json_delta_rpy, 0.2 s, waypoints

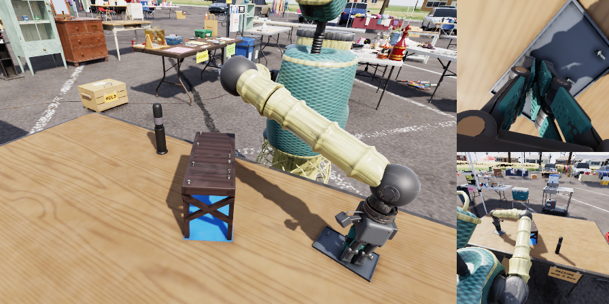R 735 293 25, 1 -5 -100, -98 -20 0, 8. Base. Camera 1244 162 564, -77 -36 -53, -45 89 5

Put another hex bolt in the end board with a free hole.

{"arm": {"position": {"x": -8.2, "y": -1.8, "z": -0.2}, "rotation": {"roll": 0.0, "pitch": 0.0, "yaw": -12.5}, "grip": 0.08}, "base": {"forward": 0.0, "left": 0.1, "turn_left": 0.0}}
